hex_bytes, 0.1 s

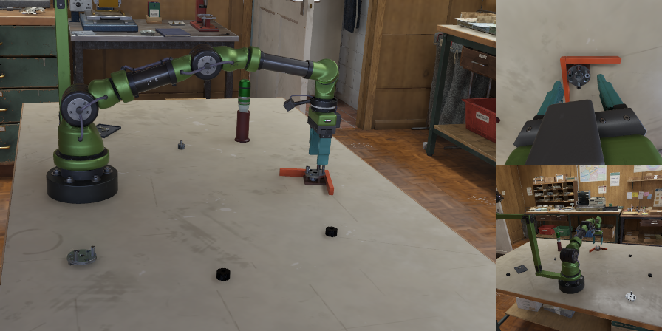R 212 558 1645, -1 100 0, 18 0 -98, 67. Camera 633, 2 34 94, 100 -5 0

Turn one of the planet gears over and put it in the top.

8078CD7D07F8834817426
